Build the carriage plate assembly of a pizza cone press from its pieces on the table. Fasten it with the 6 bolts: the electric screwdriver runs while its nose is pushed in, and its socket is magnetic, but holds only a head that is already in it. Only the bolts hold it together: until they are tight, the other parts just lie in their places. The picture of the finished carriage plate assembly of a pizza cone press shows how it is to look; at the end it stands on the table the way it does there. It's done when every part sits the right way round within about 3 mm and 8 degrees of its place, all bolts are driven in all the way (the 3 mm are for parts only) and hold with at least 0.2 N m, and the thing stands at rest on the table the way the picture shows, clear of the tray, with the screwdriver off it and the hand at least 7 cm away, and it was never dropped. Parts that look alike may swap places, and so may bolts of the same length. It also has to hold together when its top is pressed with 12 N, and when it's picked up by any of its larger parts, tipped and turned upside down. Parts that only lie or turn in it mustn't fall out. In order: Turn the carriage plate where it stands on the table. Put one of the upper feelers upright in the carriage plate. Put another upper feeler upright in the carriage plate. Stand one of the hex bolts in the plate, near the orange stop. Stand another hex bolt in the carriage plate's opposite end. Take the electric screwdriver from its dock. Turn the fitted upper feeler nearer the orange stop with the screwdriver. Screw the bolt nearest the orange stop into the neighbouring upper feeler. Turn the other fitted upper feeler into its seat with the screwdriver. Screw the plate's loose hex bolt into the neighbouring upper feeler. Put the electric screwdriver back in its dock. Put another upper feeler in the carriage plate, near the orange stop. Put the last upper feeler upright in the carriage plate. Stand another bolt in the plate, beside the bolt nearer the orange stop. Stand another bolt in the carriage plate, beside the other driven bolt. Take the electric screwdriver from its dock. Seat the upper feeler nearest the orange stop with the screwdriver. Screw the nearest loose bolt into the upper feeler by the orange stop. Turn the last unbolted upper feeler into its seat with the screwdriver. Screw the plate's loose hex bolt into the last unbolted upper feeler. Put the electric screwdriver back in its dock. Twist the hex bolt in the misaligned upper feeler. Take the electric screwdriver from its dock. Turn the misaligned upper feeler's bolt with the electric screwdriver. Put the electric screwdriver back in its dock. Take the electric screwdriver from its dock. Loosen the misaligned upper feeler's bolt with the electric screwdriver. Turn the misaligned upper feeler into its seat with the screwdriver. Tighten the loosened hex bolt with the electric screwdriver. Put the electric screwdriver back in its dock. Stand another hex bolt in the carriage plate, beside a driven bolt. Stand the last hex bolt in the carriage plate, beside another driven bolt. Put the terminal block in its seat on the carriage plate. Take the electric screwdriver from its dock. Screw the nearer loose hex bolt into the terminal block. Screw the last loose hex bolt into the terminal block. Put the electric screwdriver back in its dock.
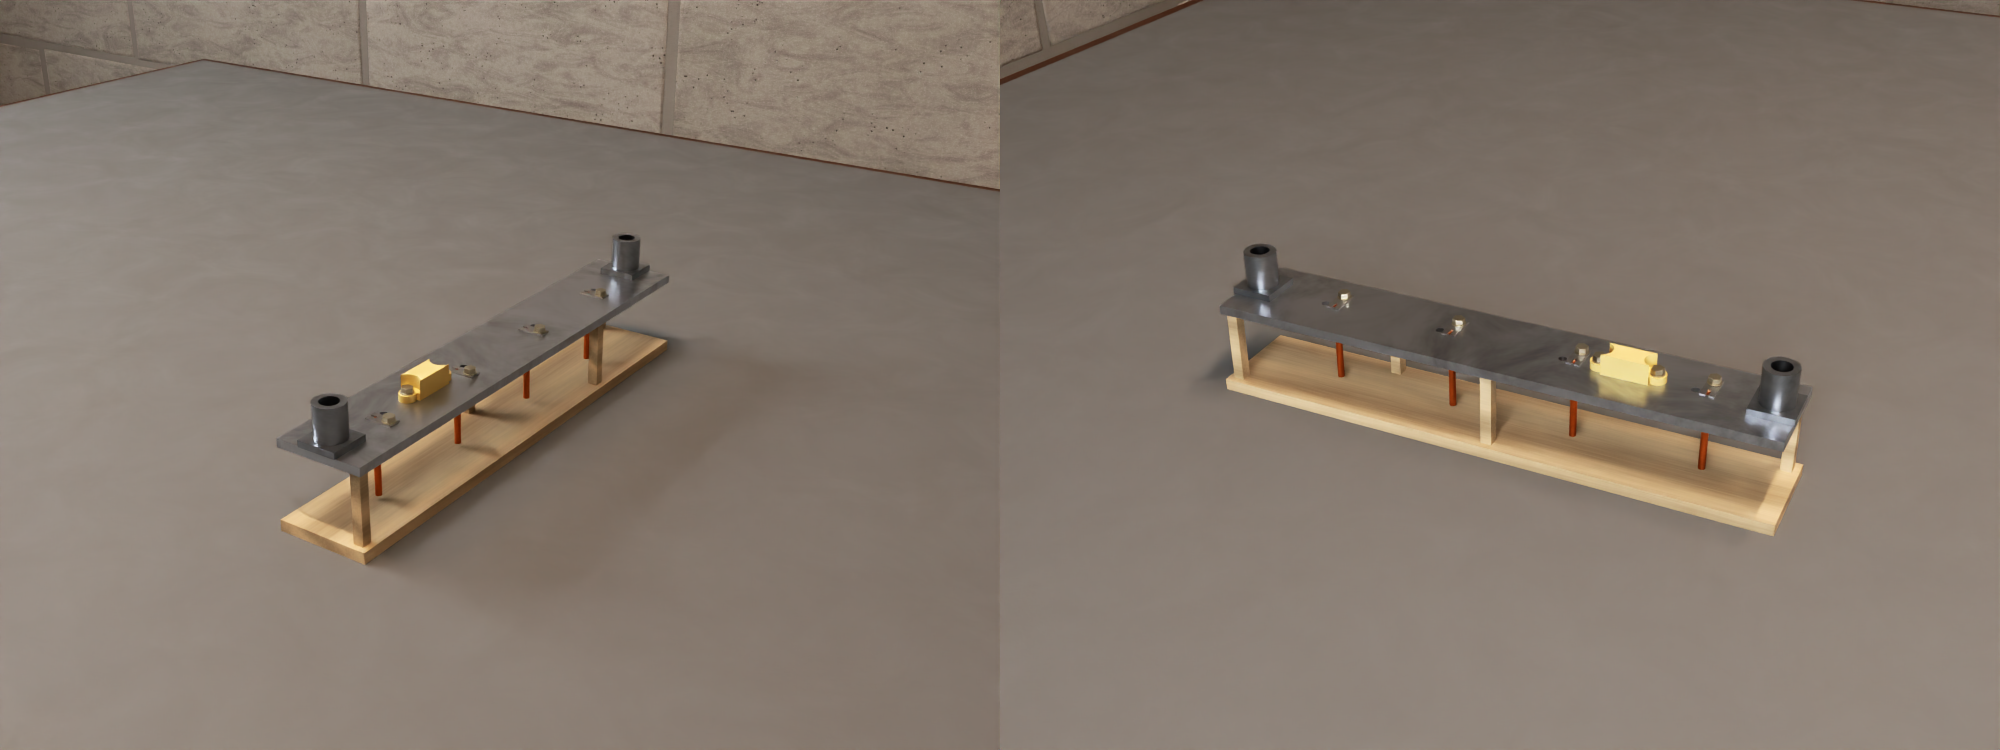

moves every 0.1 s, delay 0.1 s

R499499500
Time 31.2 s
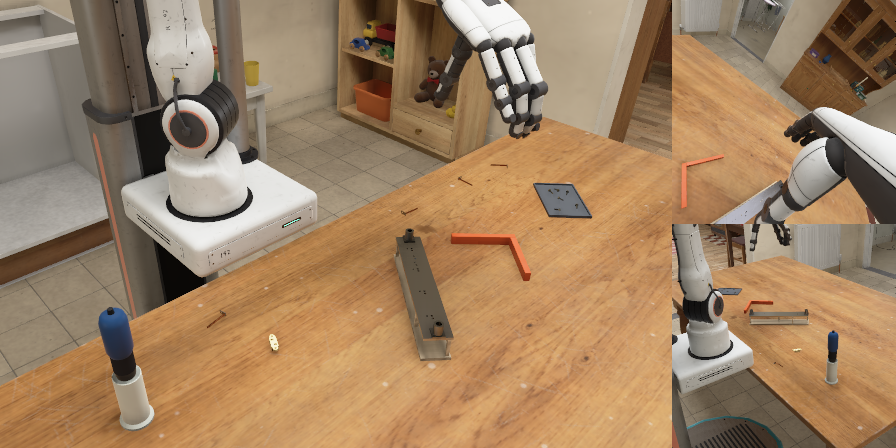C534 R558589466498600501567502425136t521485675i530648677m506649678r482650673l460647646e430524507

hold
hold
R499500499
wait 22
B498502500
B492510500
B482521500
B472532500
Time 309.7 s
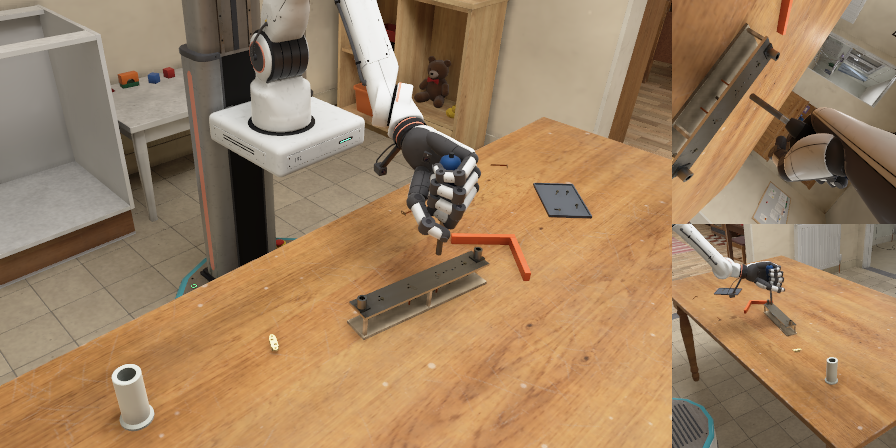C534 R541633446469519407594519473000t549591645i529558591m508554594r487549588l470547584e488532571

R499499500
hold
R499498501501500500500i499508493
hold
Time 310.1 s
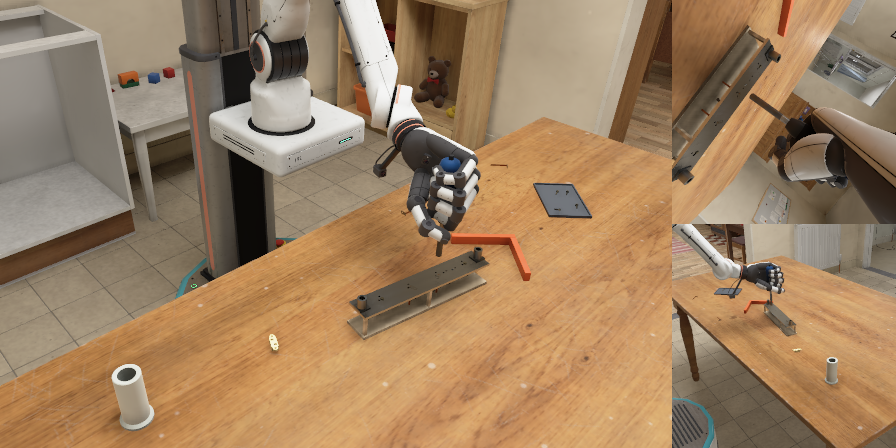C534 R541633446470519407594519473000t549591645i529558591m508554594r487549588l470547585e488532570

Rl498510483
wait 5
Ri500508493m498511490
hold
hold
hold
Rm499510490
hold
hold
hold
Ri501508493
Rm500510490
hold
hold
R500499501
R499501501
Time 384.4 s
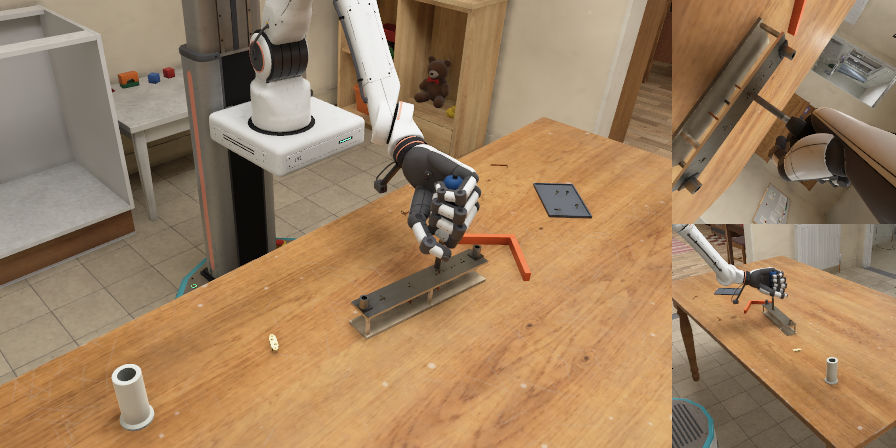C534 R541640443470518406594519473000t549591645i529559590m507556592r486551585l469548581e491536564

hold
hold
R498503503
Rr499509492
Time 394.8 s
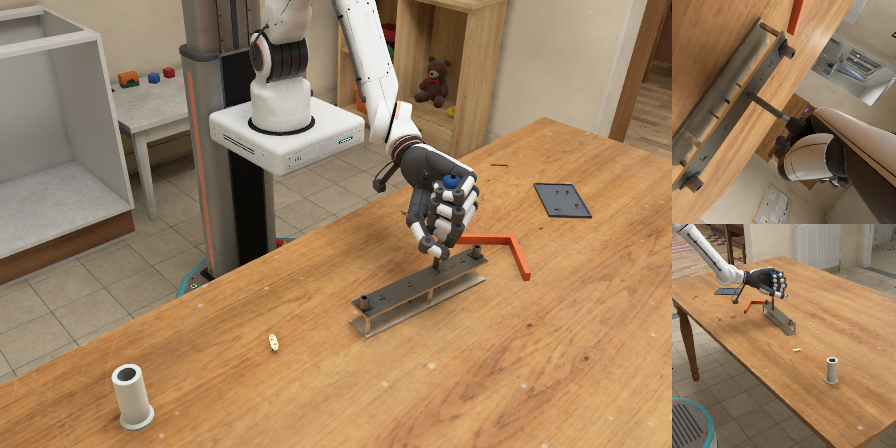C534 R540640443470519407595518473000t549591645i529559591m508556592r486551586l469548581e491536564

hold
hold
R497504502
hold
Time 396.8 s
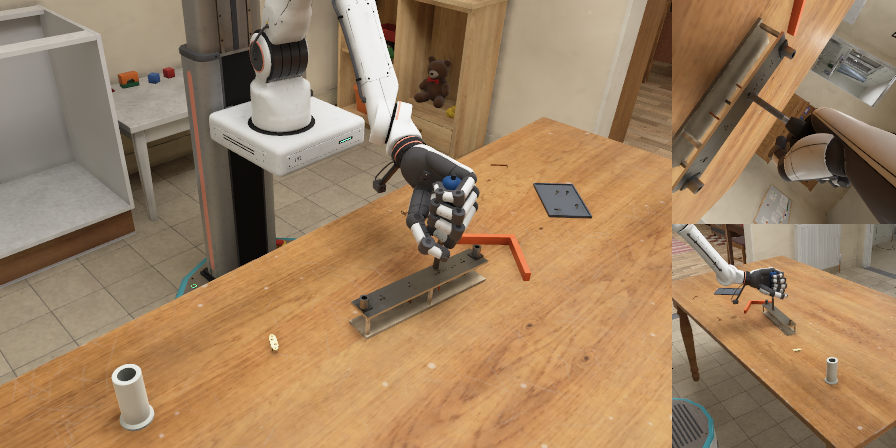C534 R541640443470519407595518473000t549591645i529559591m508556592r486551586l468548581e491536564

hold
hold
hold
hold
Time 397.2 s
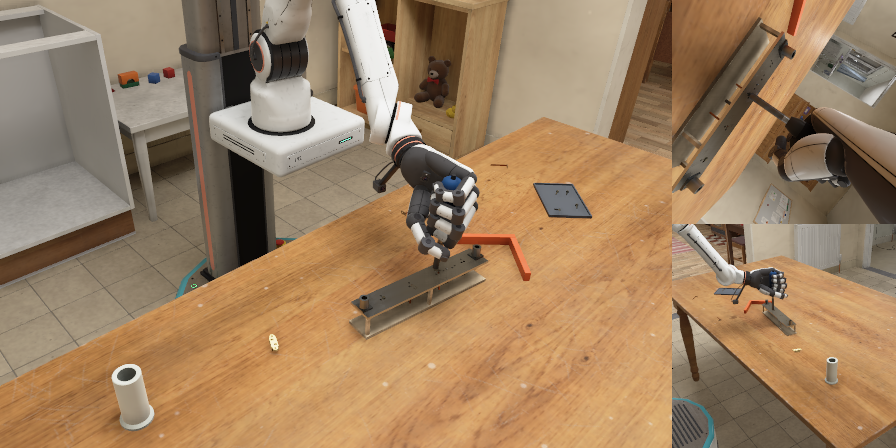C534 R541640443470519407595518473000t549591645i529559591m508556592r486551586l468548581e491536564

hold
hold
hold
Ri501506492
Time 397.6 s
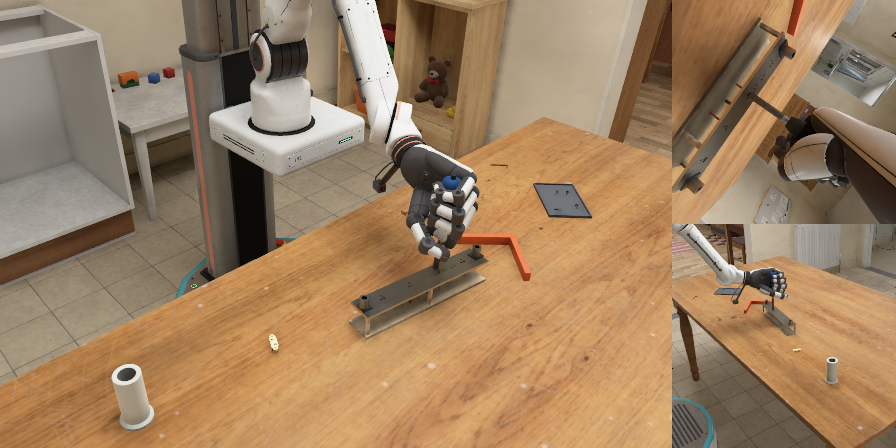C534 R541640443470519407595518473000t549591645i529559591m508556592r486551586l468548581e491536564

hold
hold
Rl500510490
hold
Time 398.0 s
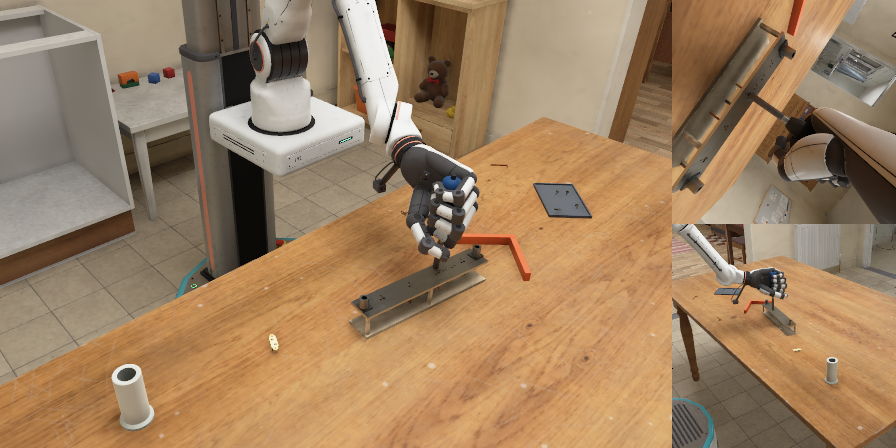C534 R541640443470519407595518473000t549591645i529559591m508556592r486551586l469548581e491536564

hold
hold
hold
hold
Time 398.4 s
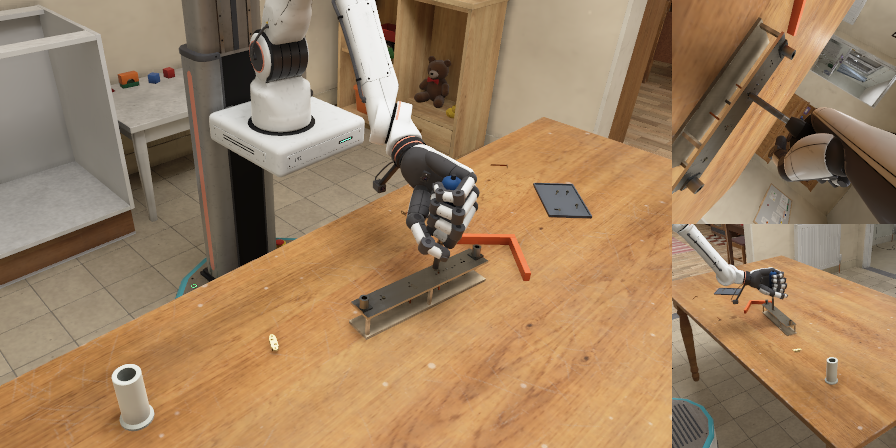C534 R541640443470519407595518473000t549591645i529559591m508556592r486551586l469549581e491536564

hold
hold
hold
hold
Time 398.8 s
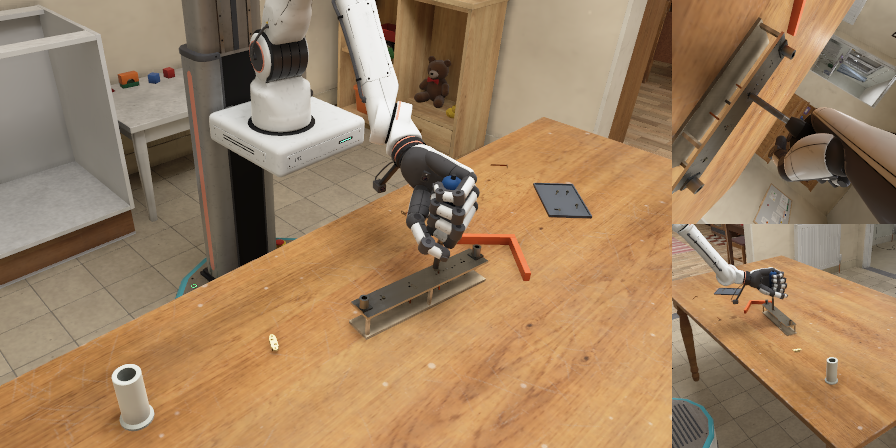C534 R541640443470519407595518473000t549591645i529559591m508556592r486551586l469549581e491536564

Ri500507492
Rl499509490
Rm499509493
hold
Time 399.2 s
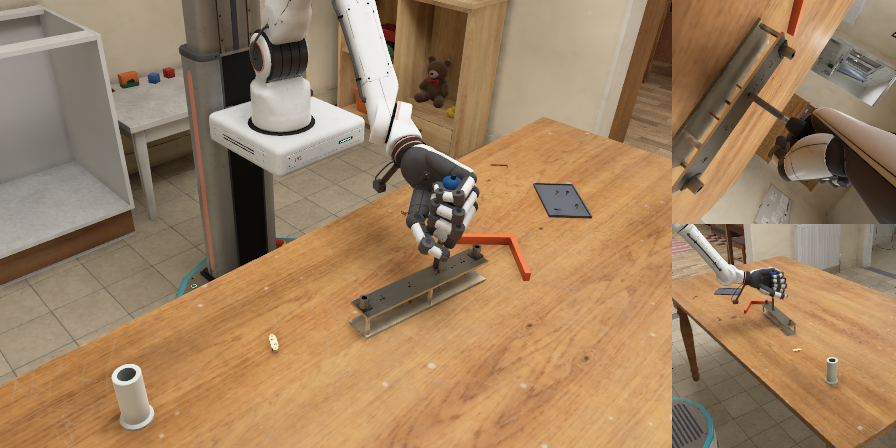C534 R541640443470519407595518473000t549591645i529559591m508556592r486551586l469549581e491536564

Rr499509493
hold
hold
hold
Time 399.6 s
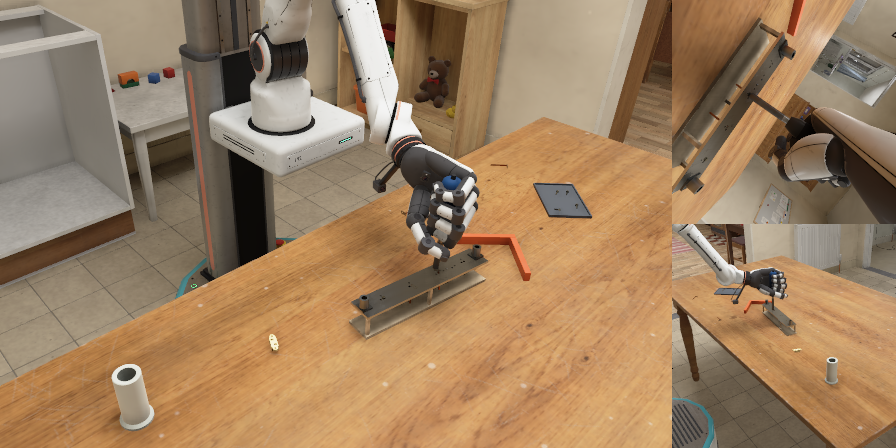C534 R541640443470519407595518473000t549591645i529559591m507556592r486551586l468548581e491536564

hold
Rm500509493
Rr499509492
hold
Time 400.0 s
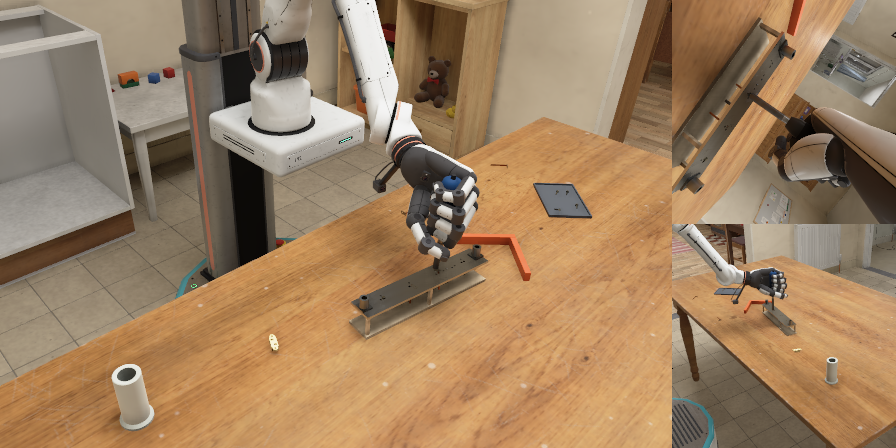C534 R541640443470519407595518473000t549591645i529559591m507556592r486551586l468548581e491536564

hold
hold
hold
hold
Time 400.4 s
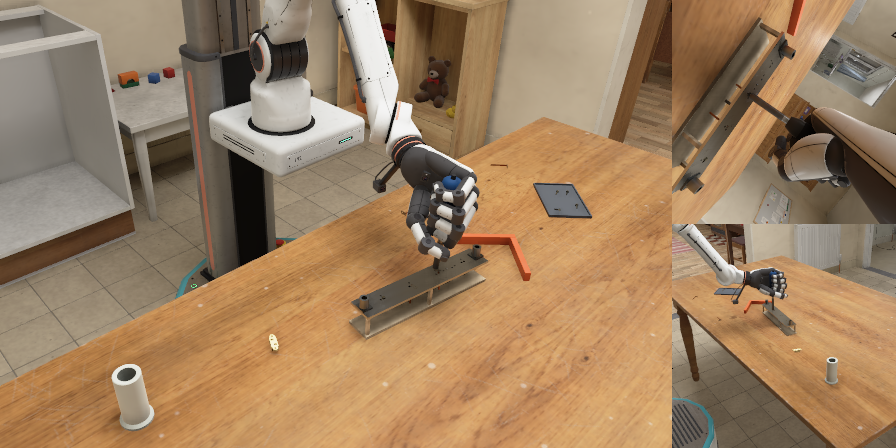C534 R541640443470519407595518473000t549591645i529559591m508556592r486551586l468548581e491536564

hold
hold
Ri501506492
R498504502
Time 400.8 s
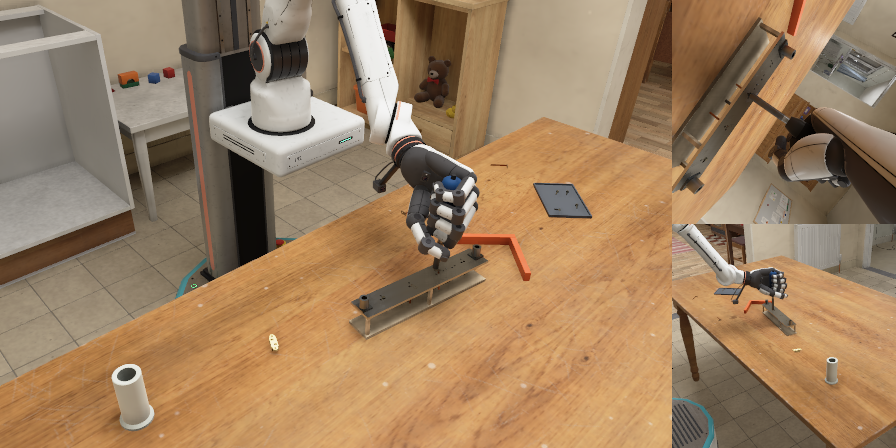C534 R541640443470519407595518473000t549591645i529559591m508556592r486551586l468548581e491536564

hold
hold
hold
Rm500509492
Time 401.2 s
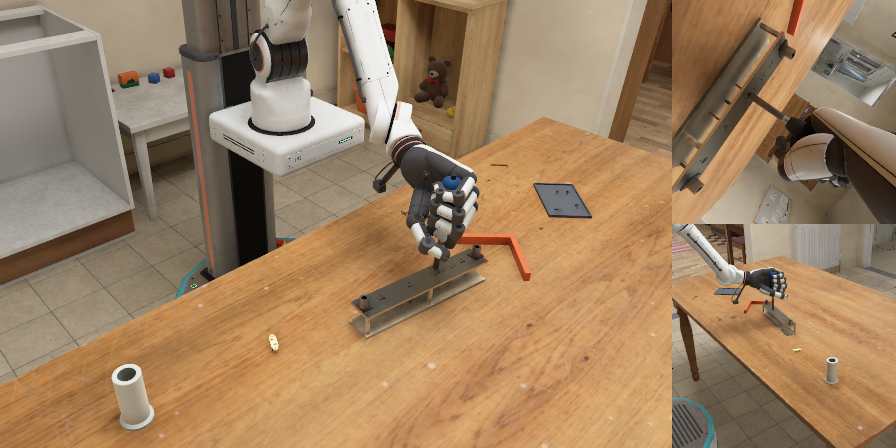C534 R541640443470519407595518473000t549591645i529559591m508556592r486551586l468548581e491536564

Rl500510490
hold
hold
hold
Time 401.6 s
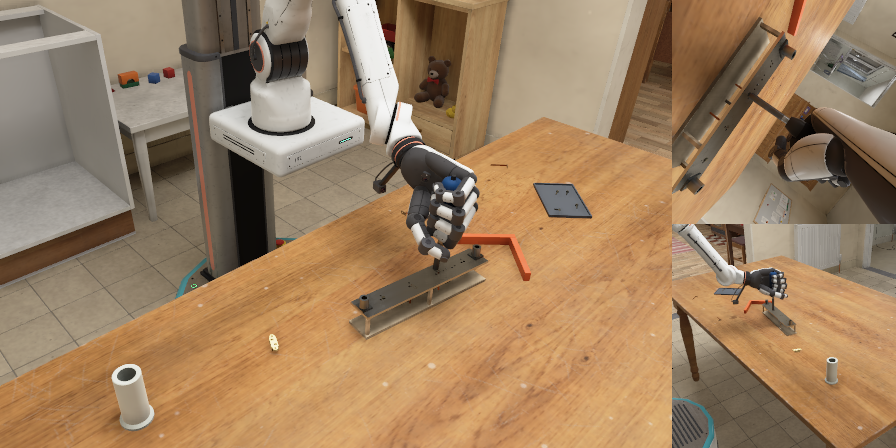C534 R541640443470519407595518473000t549591645i529559591m508556592r486551586l469549581e491536564

hold
hold
hold
hold
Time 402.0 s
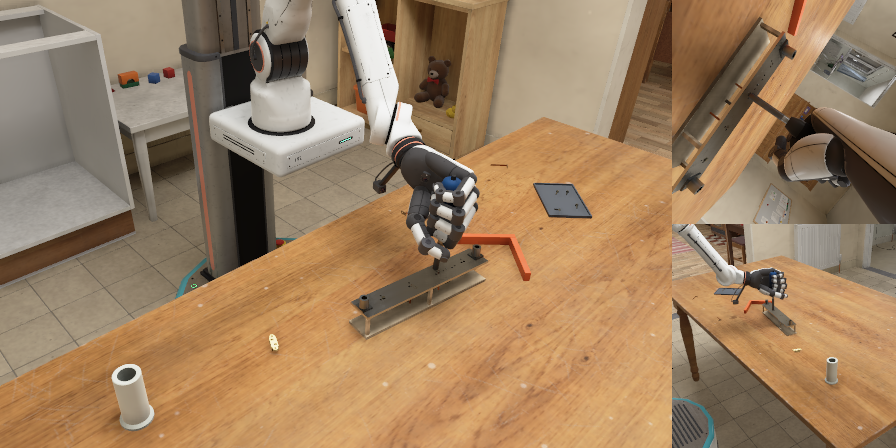C534 R541640443470519407595518473000t549591645i529559591m508556592r486551586l469549581e491536564

hold
hold
R498504503m500509493
Ri500507492
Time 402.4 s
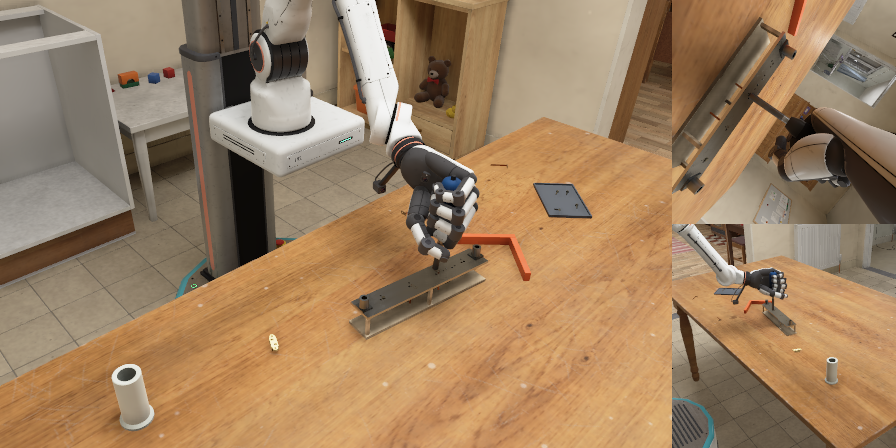C534 R541640443470519407595518473000t549591645i529559590m508556592r486551586l469549581e491536564

hold
Rl499509490
hold
hold
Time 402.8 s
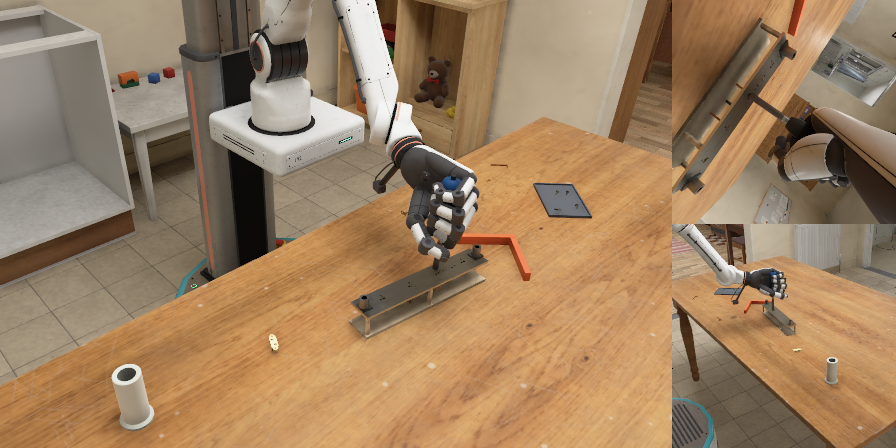C534 R541640443470519407595518473000t549591645i529559591m508556592r486551586l469549581e491536564

hold
hold
hold
hold
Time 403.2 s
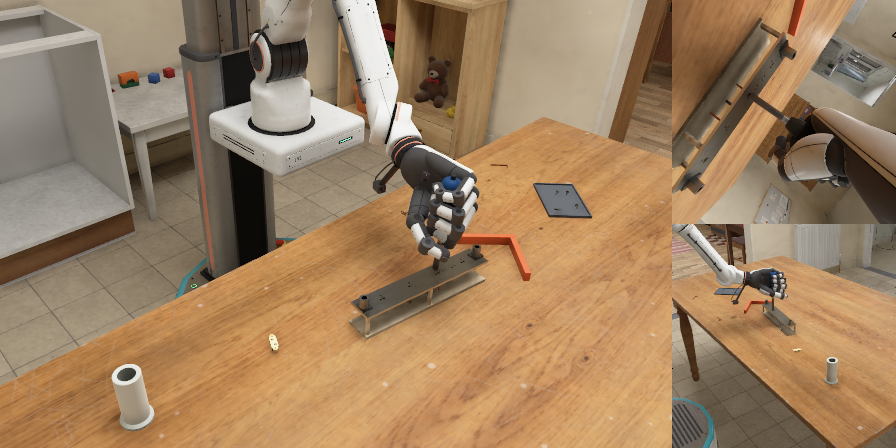C534 R541640443470519407595518473000t549591645i529559591m508556592r486551586l468548581e491536564

hold
hold
hold
hold
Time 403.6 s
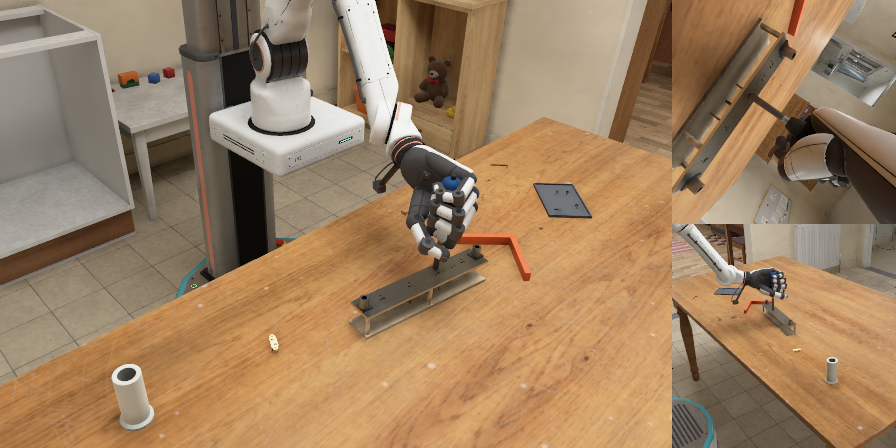C534 R541640443470519407595518473000t549591645i529559591m508556592r486551586l468548581e491536564

hold
hold
hold
Rl500510490
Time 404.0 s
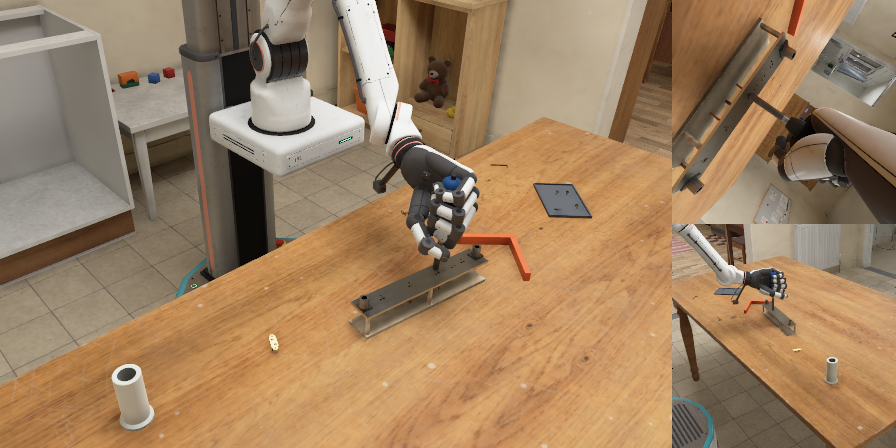C534 R541640443470519407595518473000t549591645i529559591m508556592r486551586l468548581e491536564

hold
hold
hold
hold
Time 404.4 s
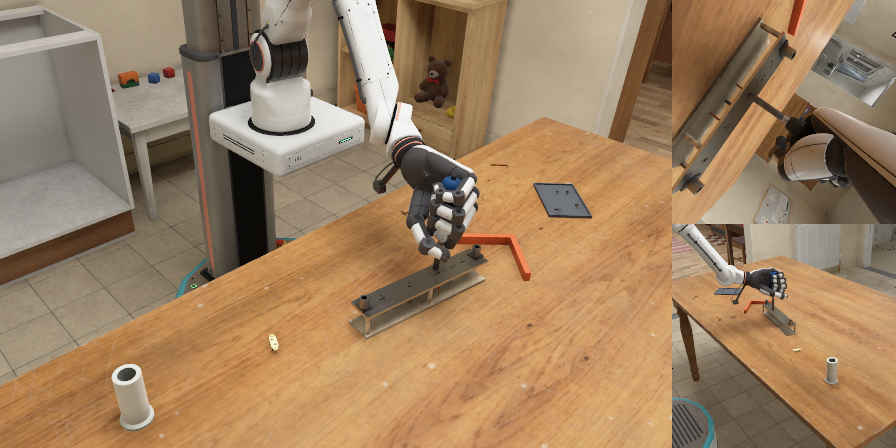C534 R541640443470519407595518473000t549591645i529559591m508556592r486551586l469549581e491536564

R498503502
R499502503
R499502504r500509492
R500502504499499503500
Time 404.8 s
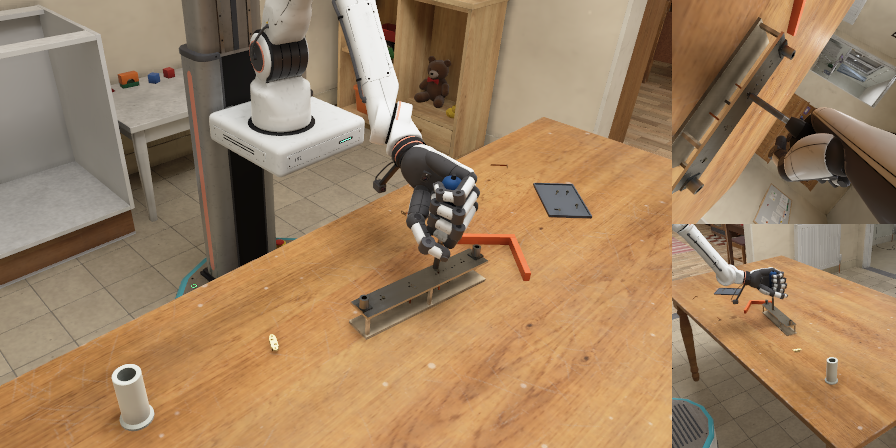C534 R541640443470519407595518473000t549591645i529559591m508556592r486551586l469549581e491536564

R500502505
R500501505i501506492
R500501505500500502500r499509492
hold
